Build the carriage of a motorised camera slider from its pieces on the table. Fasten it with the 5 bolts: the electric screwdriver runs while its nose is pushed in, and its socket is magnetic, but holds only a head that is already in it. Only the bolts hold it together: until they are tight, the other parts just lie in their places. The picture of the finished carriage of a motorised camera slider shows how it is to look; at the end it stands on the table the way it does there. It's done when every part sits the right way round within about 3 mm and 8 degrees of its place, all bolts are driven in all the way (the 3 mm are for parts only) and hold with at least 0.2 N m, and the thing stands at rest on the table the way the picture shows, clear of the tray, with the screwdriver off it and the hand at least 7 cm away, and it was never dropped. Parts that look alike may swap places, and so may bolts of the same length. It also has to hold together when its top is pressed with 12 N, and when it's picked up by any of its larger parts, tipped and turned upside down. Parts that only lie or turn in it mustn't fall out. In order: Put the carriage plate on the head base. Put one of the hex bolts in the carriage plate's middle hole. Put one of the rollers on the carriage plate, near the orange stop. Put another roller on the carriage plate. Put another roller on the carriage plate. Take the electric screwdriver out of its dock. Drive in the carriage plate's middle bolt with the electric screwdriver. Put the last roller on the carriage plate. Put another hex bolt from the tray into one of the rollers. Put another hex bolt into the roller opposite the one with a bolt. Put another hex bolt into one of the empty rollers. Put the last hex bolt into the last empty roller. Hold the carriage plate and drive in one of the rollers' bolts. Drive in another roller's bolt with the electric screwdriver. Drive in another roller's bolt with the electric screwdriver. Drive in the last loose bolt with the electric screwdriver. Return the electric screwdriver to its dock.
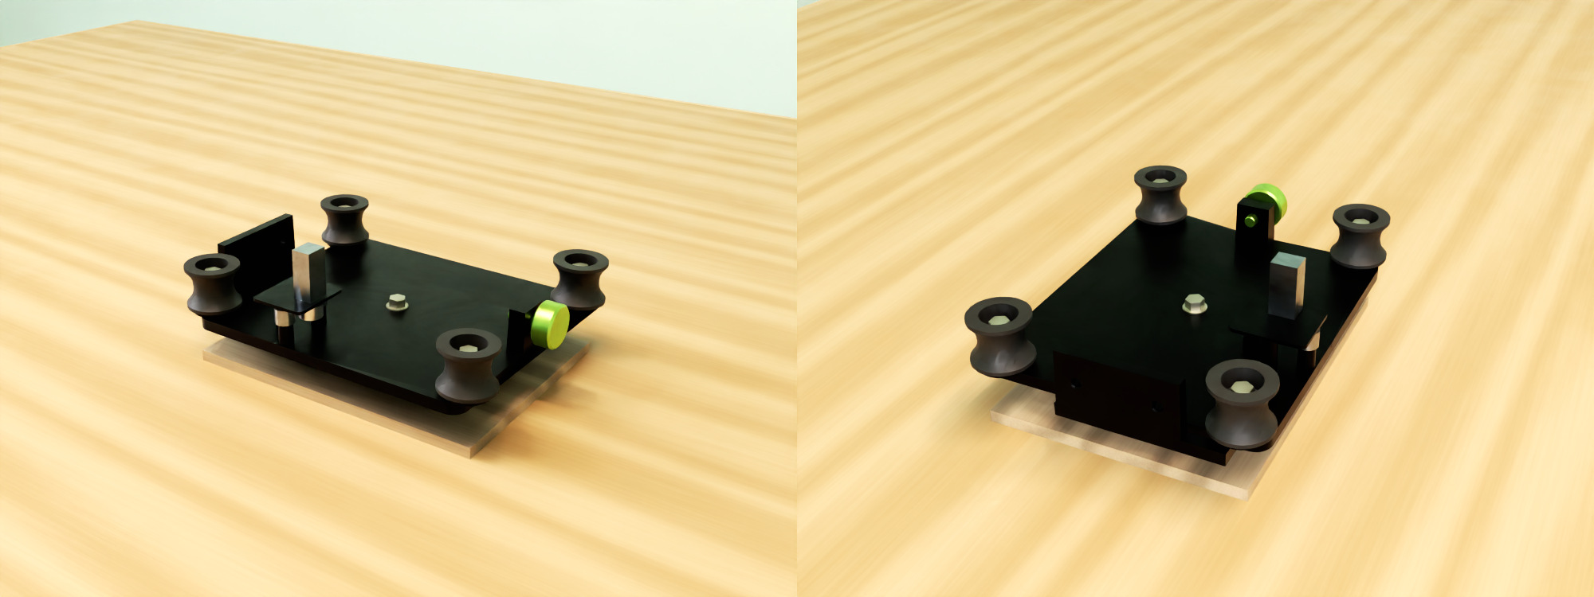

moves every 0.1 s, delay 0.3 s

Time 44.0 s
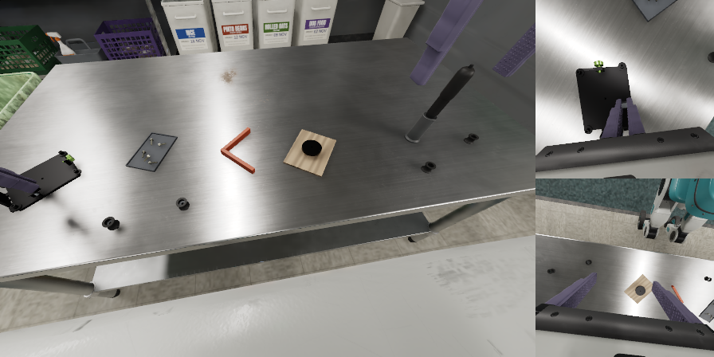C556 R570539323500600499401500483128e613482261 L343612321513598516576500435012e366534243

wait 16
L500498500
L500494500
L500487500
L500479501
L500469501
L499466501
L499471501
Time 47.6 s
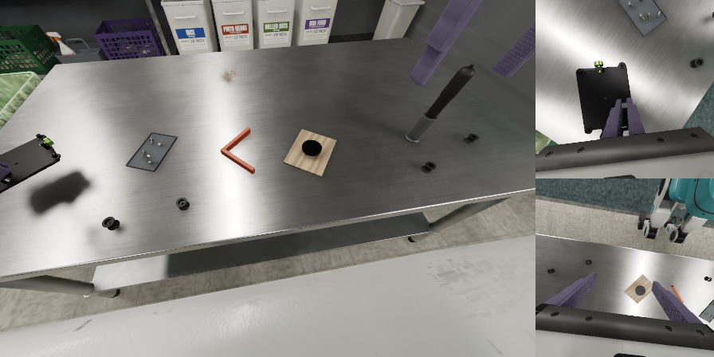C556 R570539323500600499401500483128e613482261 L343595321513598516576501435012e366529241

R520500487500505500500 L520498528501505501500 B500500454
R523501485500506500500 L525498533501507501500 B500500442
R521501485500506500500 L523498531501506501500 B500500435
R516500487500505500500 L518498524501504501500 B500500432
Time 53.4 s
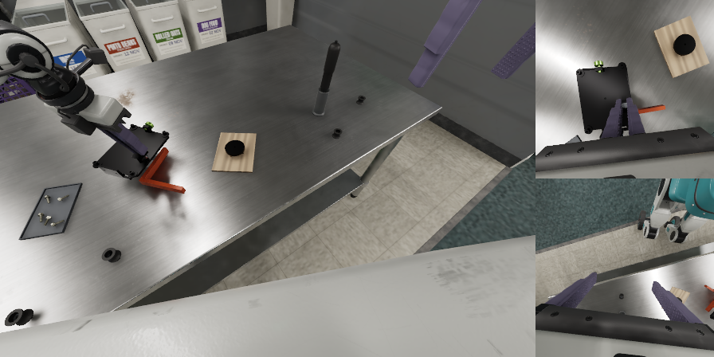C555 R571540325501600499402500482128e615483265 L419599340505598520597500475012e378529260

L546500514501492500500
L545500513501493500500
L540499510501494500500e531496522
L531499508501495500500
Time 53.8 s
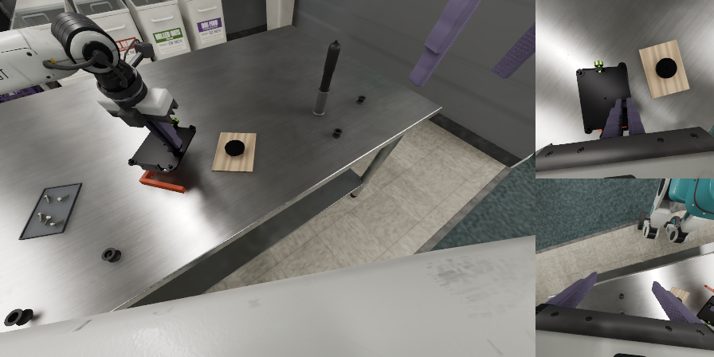C555 R571540325501600499402500482128e615483265 L439599346503598521599500487012e390528274

L519499505501497500500
L509499502
L503499501
L501499500500500501500
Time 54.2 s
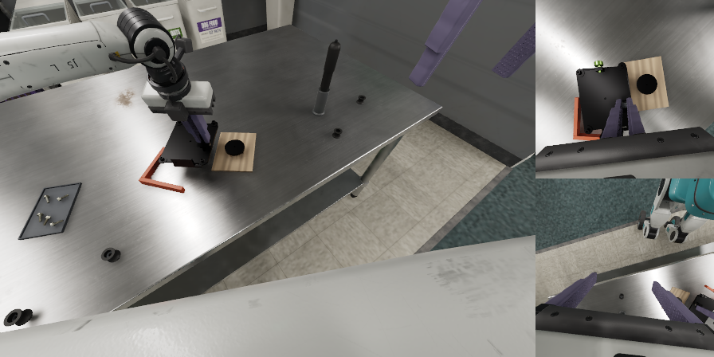C555 R571540325500600499402500482128e615483265 L457599351501598521600500498012e404527284

hold
hold
L499498500
hold
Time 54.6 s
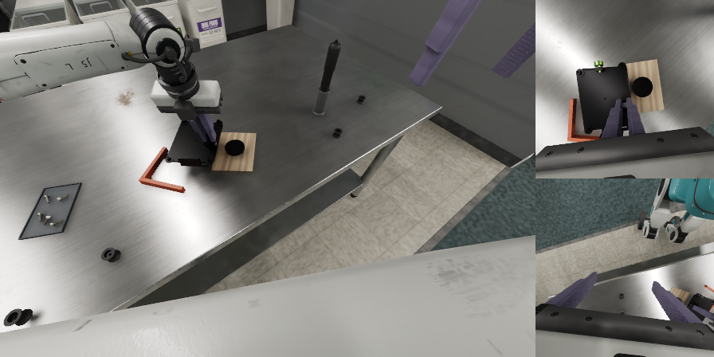C555 R571540325500600499402500482128e615483265 L459599352501598521600500498012e405527285

L500498500500499501500
hold
hold
hold
hold
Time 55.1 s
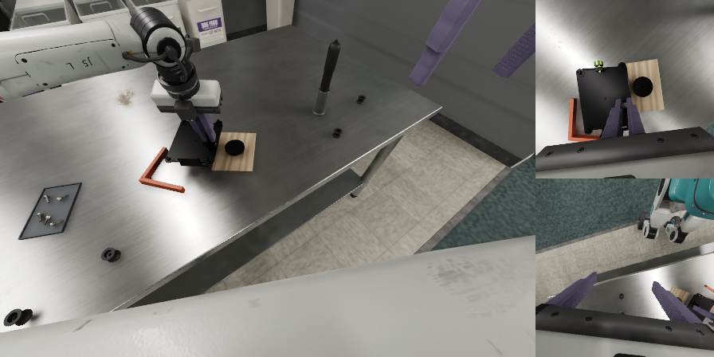C555 R571540325500600499402500482128e615483265 L459599352500598521600500499012e405527285

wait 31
L503499500
L509499501
L519500502
L528501503
L533501503
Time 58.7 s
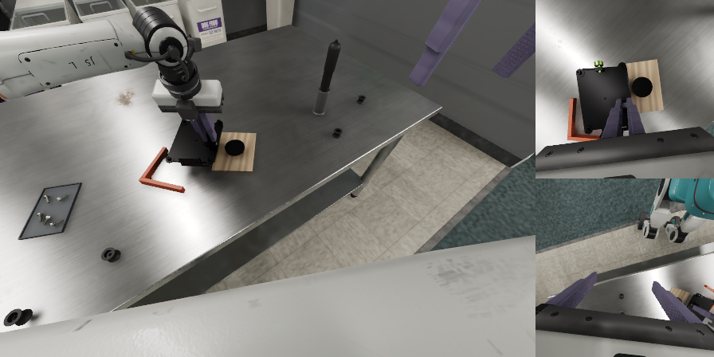C555 R571540325500600499402500482128e615483265 L460599352500598521600500499012e405527285

L535501504
L535501504501501500500
L532502504
L525504503
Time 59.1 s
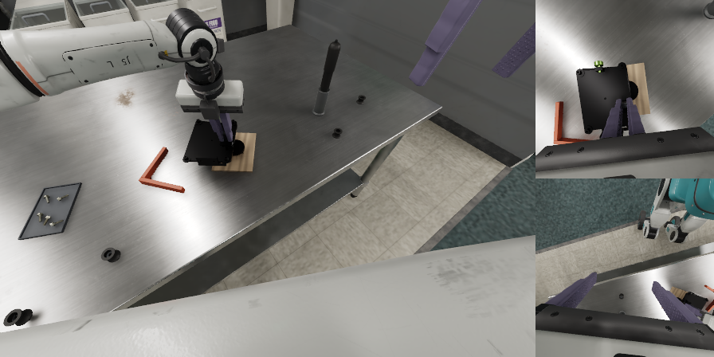C555 R571540325501600499402500482128e615483265 L472600353500598521600501499012e414528289

L516507501
L507510500
L501510500
L500507500
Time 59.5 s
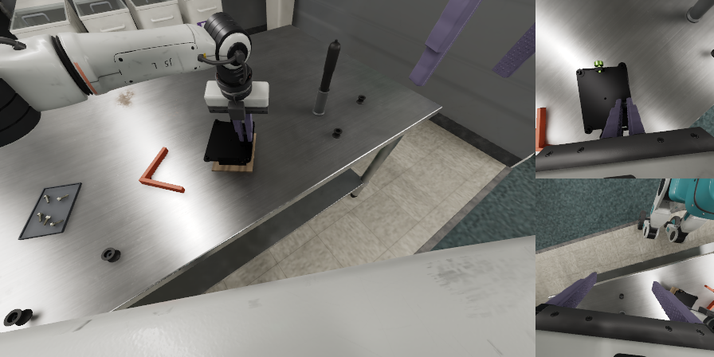C555 R571540325501600499402500482128e615483265 L485602355500598521600500498012e426529293

L500505500
L500504500
L499502500
L500500499
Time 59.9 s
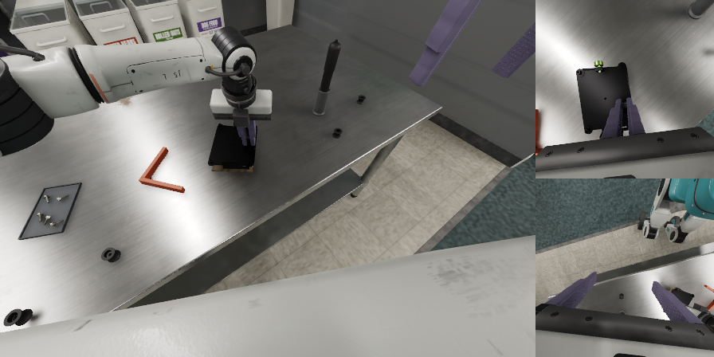C555 R571540325500600499402500482128e615483265 L486606355500598521600500498012e427531293

L500500500
L500500501
L499500501
L498500501
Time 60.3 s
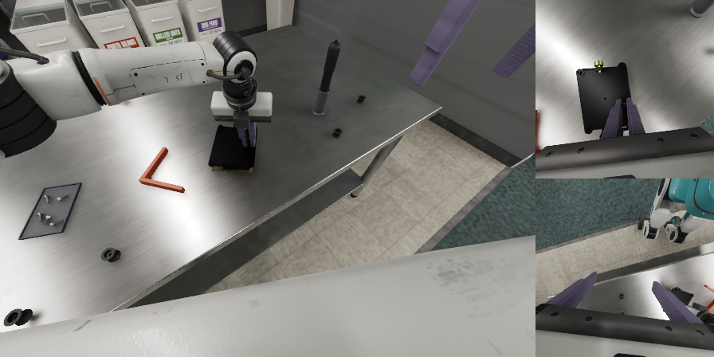C555 R571540325500600499402500482128e615483265 L486607355500598521600500498012e427532294

L498500499
L498500498
L499501497
L501501497
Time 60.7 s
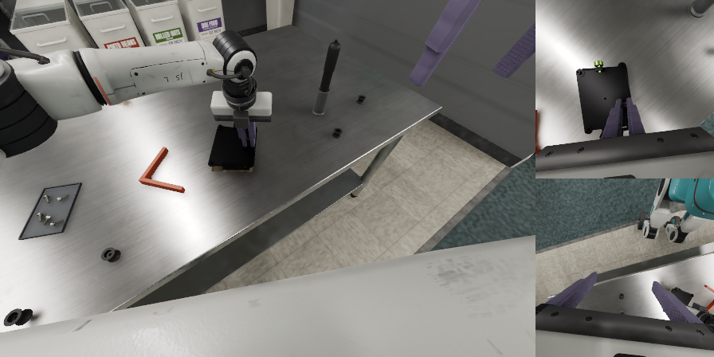C555 R571540325500600499402500482128e615483265 L485608355500598521600500498012e427532294

L502501498
L503501500
L502500501
L500500502
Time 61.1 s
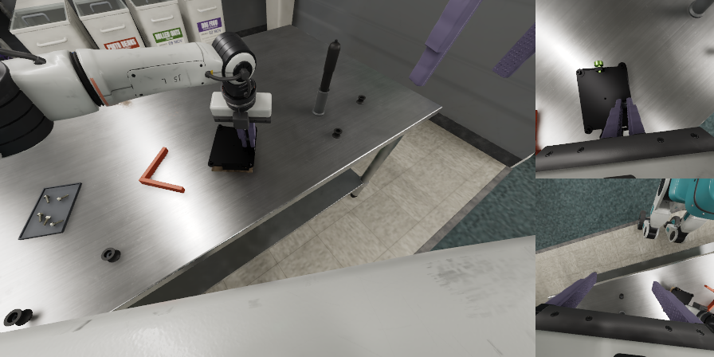C555 R571540325500600499402500482128e615483265 L485607355500597522600501498012e427532293

hold
L499500500501500500500
hold
hold
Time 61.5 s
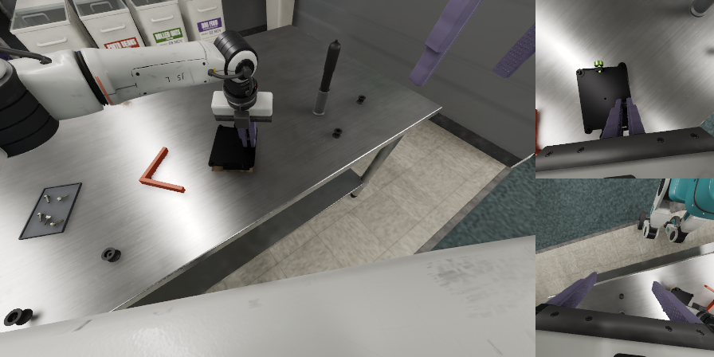C555 R571540325500600499402500482128e615483265 L486608355500598521600501498012e428532294

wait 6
L499502500500500500529
L500501500
hold
hold
hold
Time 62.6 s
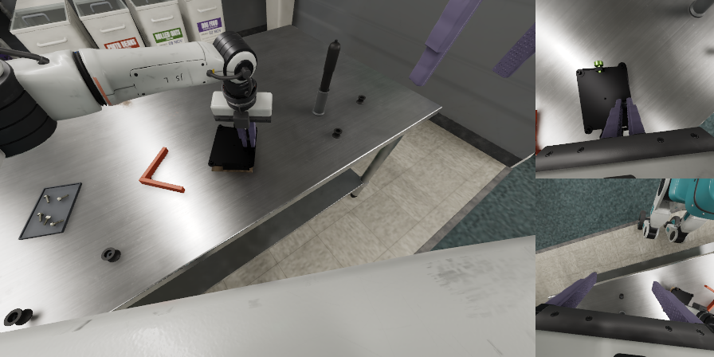C555 R571540325500600499402500482128e615483265 L485608355500598521600501498012e427532294

L500500500
hold
L500499500
hold
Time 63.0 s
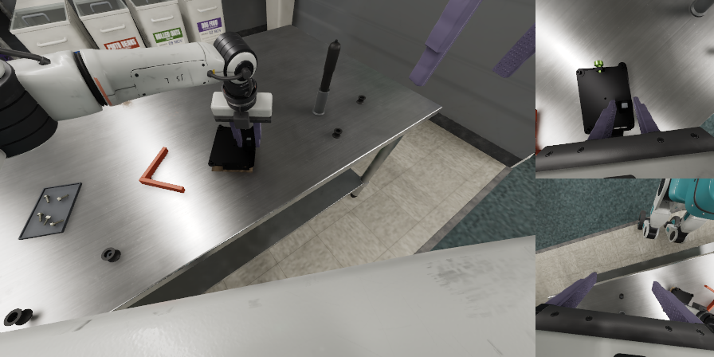C555 R571540325500600499402500482128e615483265 L485608355500598521600501498041e427532294

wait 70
L500498500
L500493500
L500486500
L500478499
L499472499500499500503
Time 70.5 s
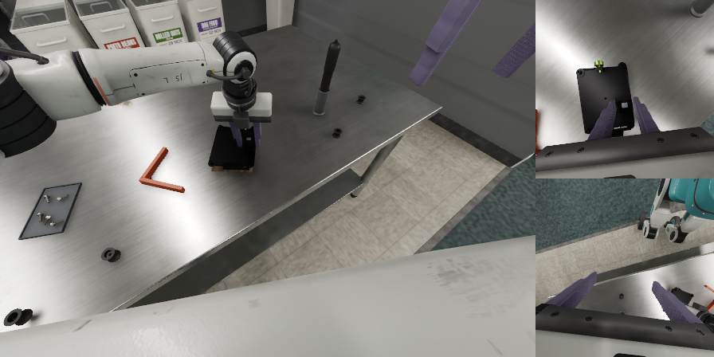C555 R571540325500600499402500482128e615483265 L485607355500598521600501498041e427532294

L493471497499496499500
L485475495499493498511
L474484490498488498500
L464493486497482497519
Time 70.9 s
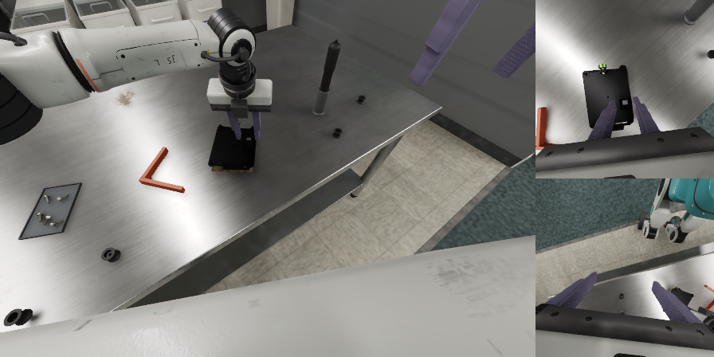C555 R571540325500600499402500482128e615483265 L485598355500598522600501499041e427527293

L457499483497478496500e461495485
L452502482497476496508
L451502482497475496500
L451502481497475496509
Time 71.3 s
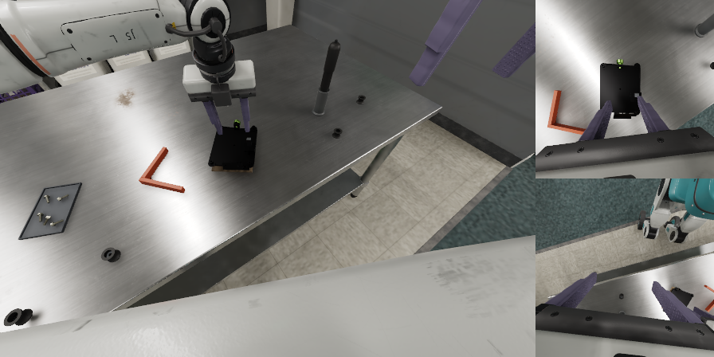C555 R571540325500600499402500482128e615483265 L474591351500598519599497517060e416524290

L451502481496476496500
L451502481496476497508
L451503481496475498500
L451502482497475498508
